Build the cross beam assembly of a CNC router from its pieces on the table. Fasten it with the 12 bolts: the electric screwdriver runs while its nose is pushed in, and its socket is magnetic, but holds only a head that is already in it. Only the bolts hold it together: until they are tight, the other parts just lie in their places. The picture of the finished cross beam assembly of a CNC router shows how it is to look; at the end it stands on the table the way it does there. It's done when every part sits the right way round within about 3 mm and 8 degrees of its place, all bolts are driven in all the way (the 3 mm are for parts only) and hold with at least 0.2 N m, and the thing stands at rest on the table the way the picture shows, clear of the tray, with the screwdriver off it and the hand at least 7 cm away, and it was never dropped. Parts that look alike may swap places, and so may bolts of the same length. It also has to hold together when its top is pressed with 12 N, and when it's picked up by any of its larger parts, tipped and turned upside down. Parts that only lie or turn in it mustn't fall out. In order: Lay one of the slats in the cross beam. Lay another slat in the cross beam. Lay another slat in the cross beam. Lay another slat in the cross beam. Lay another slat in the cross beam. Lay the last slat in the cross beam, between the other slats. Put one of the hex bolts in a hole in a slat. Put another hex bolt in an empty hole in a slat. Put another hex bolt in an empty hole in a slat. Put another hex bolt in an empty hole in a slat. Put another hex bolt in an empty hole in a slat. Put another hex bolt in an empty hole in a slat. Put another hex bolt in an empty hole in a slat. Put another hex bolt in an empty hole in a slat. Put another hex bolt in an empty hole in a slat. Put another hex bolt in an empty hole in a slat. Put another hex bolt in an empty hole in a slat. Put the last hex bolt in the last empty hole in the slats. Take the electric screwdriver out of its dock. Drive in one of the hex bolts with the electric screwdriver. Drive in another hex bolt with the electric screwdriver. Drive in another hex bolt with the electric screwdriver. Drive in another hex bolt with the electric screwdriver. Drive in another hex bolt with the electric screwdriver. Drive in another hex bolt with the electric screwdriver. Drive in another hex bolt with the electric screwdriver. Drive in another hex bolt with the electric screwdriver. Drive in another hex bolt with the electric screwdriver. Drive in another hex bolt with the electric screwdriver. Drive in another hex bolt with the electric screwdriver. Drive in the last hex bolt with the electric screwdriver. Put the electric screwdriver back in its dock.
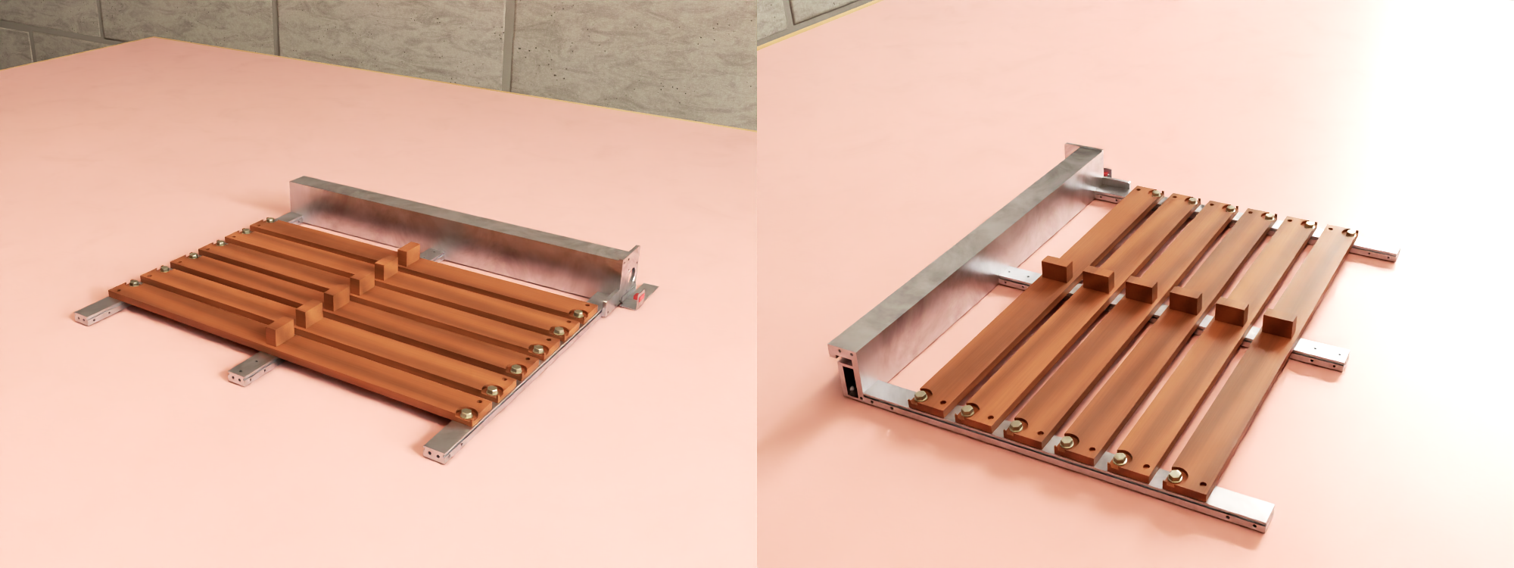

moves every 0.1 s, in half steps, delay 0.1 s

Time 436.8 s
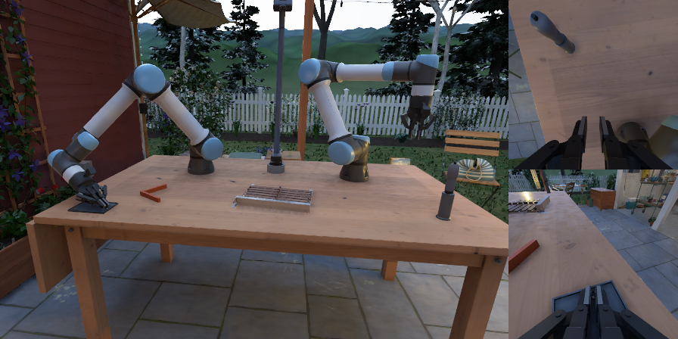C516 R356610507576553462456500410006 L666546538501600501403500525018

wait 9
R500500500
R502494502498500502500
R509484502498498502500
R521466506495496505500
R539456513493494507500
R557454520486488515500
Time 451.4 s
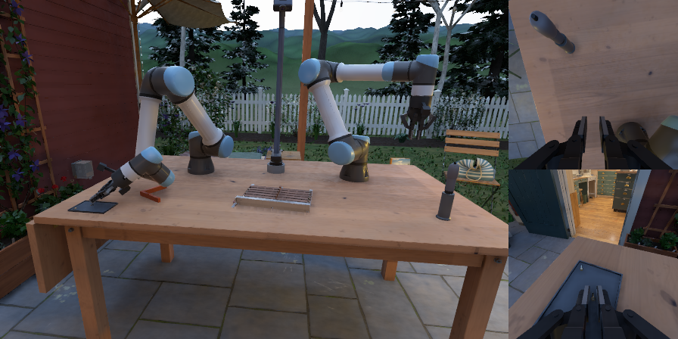C516 R343607514421557479475500597011 L666546538501600501403500525018

R498506498500498500500
R498508500500496500500
R500510500
R500510500
R500510500
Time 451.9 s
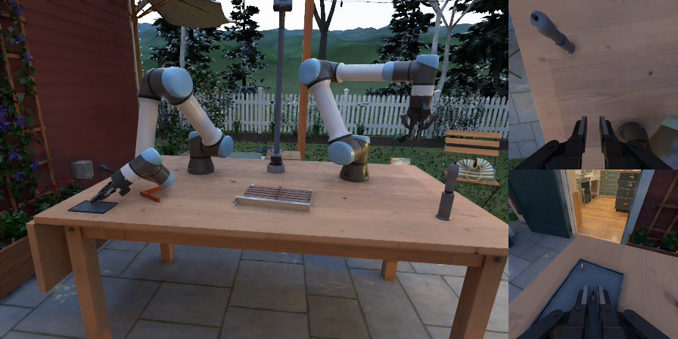C516 R343609514421557477473500596011 L666546538501600501403500525018

R500506500
hold
hold
hold
R500502500500500500494
R500502500500500500494
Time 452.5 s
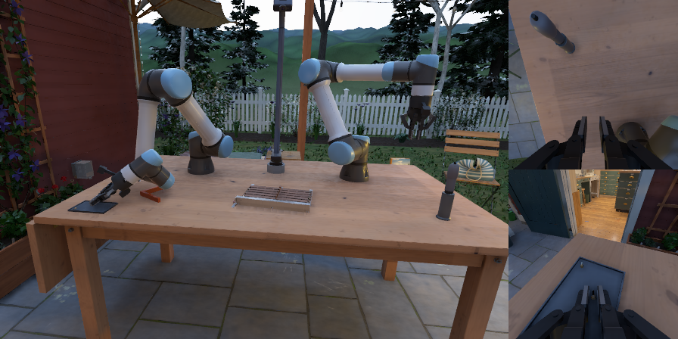C516 R343610514421557477473500596006 L666546538501600501403500525018

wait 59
R500498500
R504492501
R513478504
R528464509500500498500
R545456514499502494500
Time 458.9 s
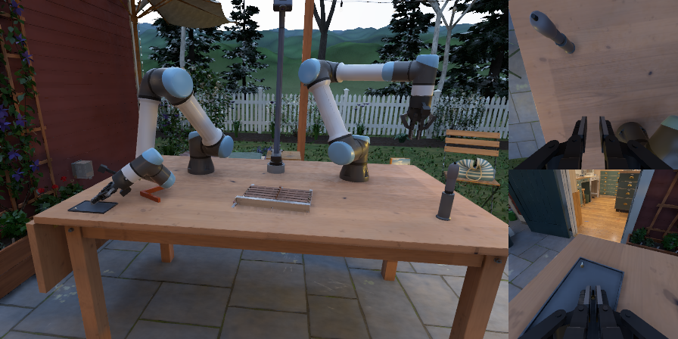C516 R345607515421557477472500596006 L666546538501600501403500525018

R565456520498504490500
R580462526497504486500
R591476532499504482500
R600490534498506478500
R604498535500508476500
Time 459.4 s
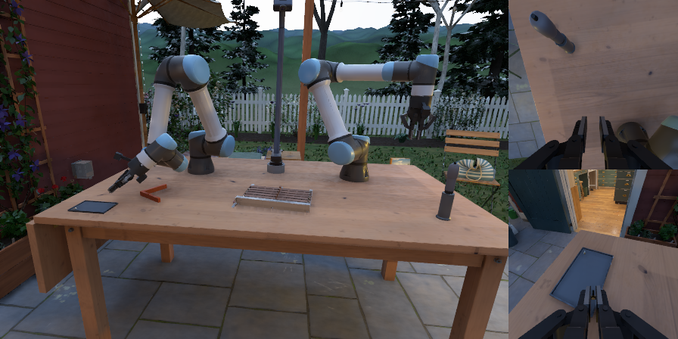C516 R365598521427565478476505597006 L666546538501600501403500525018

R604502533499508474500
R604502531499508474500
R606502531499508474500
R608504533501508473500
R610504534501510473500
